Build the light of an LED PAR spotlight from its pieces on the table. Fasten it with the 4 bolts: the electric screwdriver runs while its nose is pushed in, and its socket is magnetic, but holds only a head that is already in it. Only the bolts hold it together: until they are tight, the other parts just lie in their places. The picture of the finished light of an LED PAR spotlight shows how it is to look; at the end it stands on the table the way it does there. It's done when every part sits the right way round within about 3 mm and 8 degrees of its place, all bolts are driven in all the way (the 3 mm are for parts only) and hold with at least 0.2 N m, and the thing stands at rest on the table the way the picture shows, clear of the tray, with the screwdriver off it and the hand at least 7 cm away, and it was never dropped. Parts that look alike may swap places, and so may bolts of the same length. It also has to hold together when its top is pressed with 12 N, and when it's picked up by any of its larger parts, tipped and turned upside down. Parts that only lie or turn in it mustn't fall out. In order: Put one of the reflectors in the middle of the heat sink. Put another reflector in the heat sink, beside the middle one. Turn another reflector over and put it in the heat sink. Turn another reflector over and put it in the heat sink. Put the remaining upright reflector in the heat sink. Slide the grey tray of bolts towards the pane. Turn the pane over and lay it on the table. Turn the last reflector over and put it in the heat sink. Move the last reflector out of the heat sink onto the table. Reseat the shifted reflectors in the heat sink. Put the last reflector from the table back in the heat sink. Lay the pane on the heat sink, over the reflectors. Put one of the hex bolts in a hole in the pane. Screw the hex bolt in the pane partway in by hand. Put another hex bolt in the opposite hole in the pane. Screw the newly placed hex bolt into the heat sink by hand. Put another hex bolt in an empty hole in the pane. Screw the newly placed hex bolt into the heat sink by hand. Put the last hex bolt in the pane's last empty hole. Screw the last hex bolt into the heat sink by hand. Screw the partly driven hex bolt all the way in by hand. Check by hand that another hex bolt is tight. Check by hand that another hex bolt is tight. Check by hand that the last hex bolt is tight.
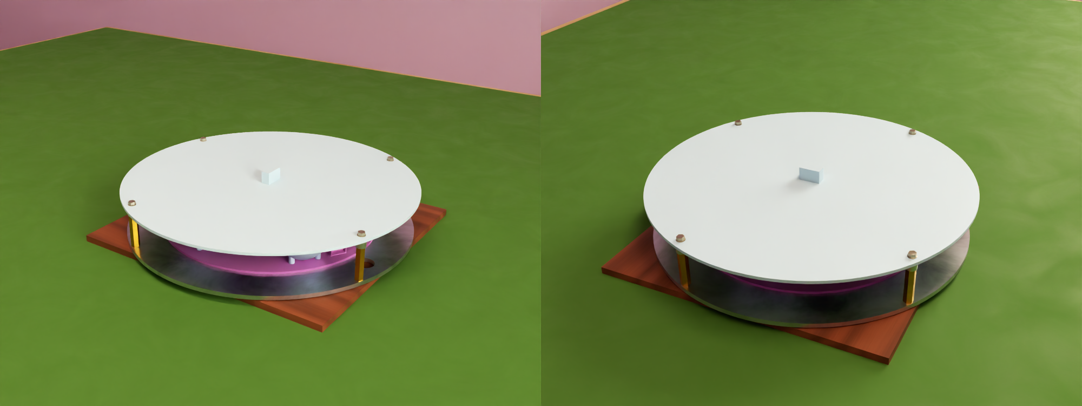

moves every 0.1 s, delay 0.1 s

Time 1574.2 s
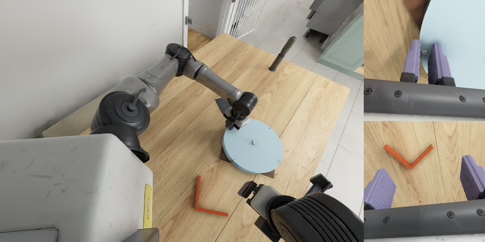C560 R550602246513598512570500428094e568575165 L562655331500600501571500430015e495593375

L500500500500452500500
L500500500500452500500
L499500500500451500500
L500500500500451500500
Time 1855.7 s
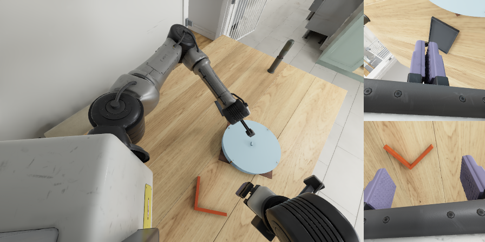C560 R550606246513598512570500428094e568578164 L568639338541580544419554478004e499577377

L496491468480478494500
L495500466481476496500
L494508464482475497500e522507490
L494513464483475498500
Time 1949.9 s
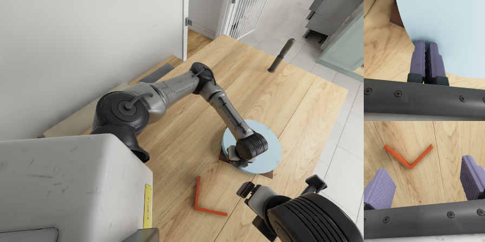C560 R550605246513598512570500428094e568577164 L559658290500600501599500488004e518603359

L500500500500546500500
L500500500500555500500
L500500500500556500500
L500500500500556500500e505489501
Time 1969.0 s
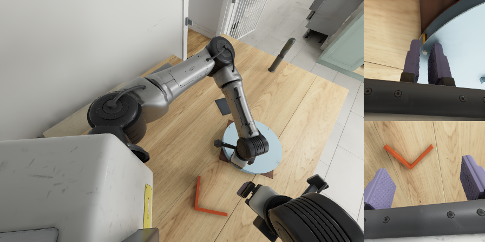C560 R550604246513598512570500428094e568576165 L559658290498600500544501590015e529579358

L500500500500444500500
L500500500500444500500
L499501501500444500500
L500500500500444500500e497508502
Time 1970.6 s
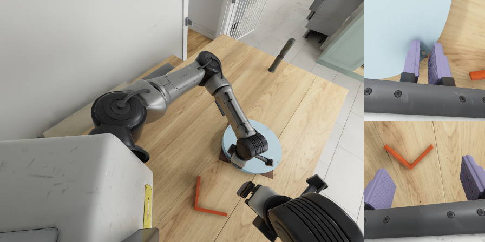C560 R550605246513598512570500428094e568577165 L560658289501600499462500407015e522594360

L500499500500444500500
L500500500500444500500
L500500500500444500500
L500501500500444500500e496508500
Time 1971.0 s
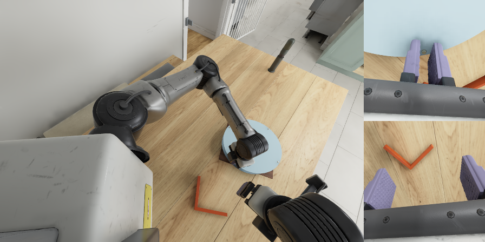C560 R550605246513598512570500428094e568577164 L560658289501600500541500409015e520598360

L500500500500444500500
L500500500500443500500
L500500500500444500500
L500500500500460500500e497505500
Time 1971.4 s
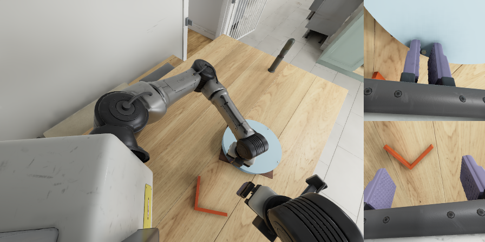C560 R550605246513598512570500428094e568577165 L560658290500600501594500466015e518602359

L500500500500482500500
hold
hold
hold
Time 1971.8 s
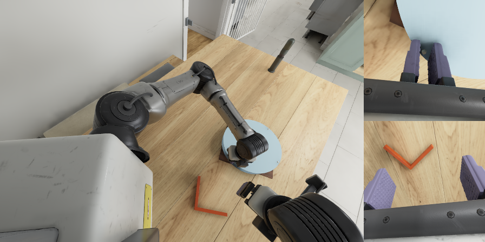C560 R550605246513598512570500428094e568577164 L559658290499600501600501492015e518602359

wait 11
L500500500500500500485
hold
hold
hold
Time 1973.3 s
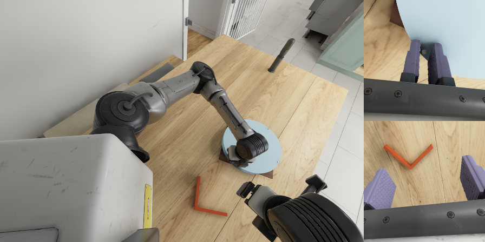C560 R550605246513598512570500428094e568577164 L559658290499600501600501491008e518602359

hold
hold
L500500500500510500500
L500500500500531500500
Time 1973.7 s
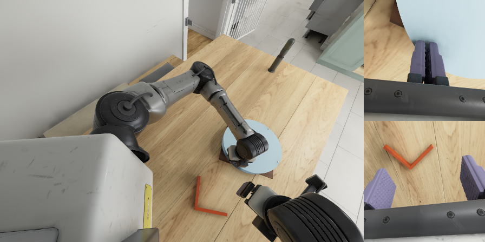C560 R550605246513598512570500428094e568577164 L559658290500600501599501487005e518602359

L500500500500548500500
L500500500500555500500e505489502
L500500500500556500500
L500501500500556500500
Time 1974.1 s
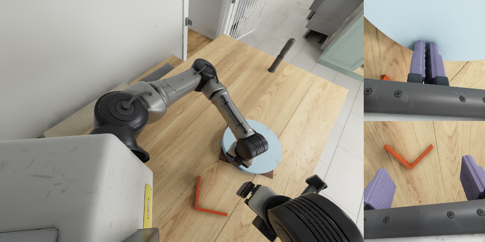C560 R550605246513598512570500428094e568577164 L560658290501600501564500424005e520598360

L500501500500556500500
L500500500500557500500e505489500
L501500499500556500500
L501500499500556500500
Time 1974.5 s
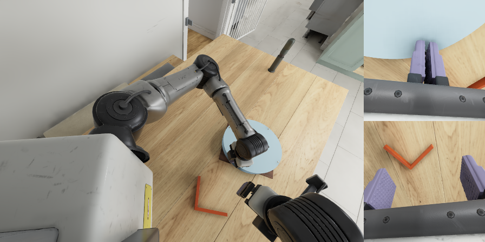C560 R550605246513598512570500428094e568577164 L560658289501600500490500401005e522594360

L501500499500556500500
L500501499499556500500e505489500
L500501499499557500500
L500501499500556500500
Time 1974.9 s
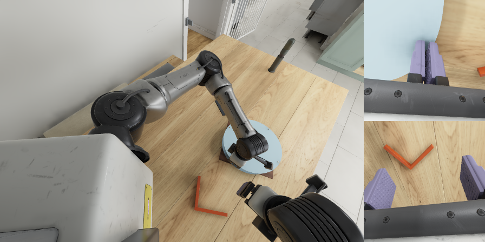C560 R550605246513598512570500428094e568577164 L559658289501600498421499439005e524590360

L500501499500556500500
L500501499500556500500
L500500499500556500500e505490498
L500500499500556500500
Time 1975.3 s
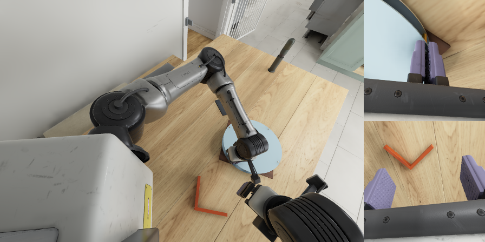C560 R550605246513598512570500428094e568577164 L559658289500600498401500514005e525587360

L500500499500556500500
L500500499499557500500
L500500499500556500500e505490498
L499500500500556500500
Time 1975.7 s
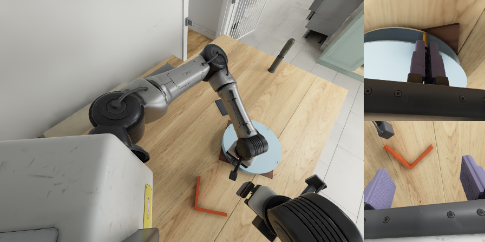C560 R550605246513598512570500428094e568577164 L559659289499600499442500581005e527584359

L499500500500556500500
L499500500500556500500
L500501500500556501500e506490497
L500501500500556501500
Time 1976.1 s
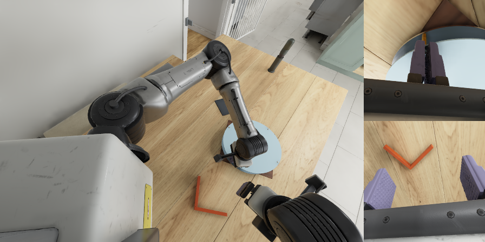C560 R550605246513598512570500428094e568577164 L559658290499600500518501598005e529580358

L500501500500546500515
L500501500500525500511
L500501500500508500500
L500500500
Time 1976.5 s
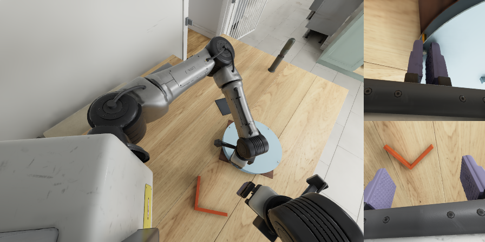C560 R550604246513598512570500428094e568577165 L559658290498600500557501582016e530578357

hold
hold
L500500500500489500500
L500500500500468500500
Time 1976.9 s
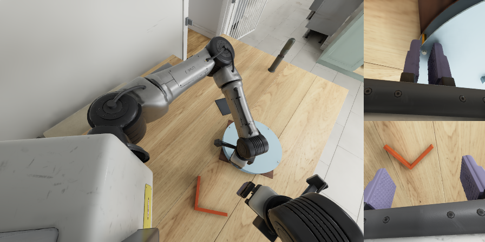C560 R550604246513598512570500428094e568577165 L559658290498600500553501585016e530578358

L500500500500451500500e497506501
L500500500500445500500
L500500500500444500500
L500501500500444500500
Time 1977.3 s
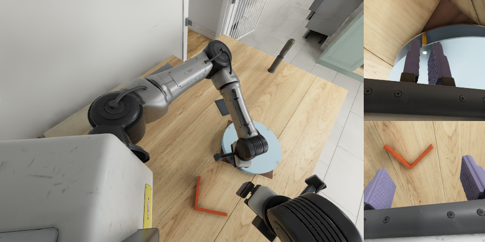C560 R550606246513598512570500428094e568577164 L559659289498600499482501598016e528582358

L500500500500444500500e497508502
L500500500500444500500
L500499500500443500500
L499499500500444500500
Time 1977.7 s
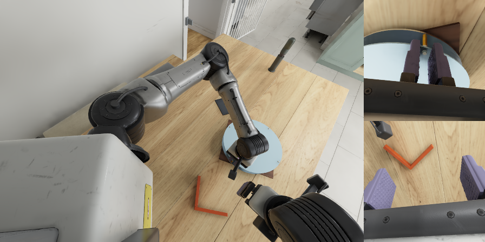C560 R550604246513598512570500428094e568576165 L559657289499600498417501555016e526584359

L500501500500444500500e497507500
L500501500500444500500
L501500499500444500500
L500500500500444500500
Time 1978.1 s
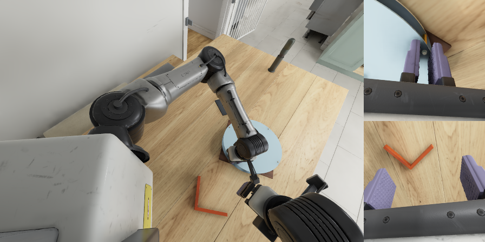C560 R550605246513598512570500428094e568577165 L559658289501600498402500478016e525589360

L500500500500444500500
L500501500500444500500e496507500
L500501500500444500500
L500500500500444500500
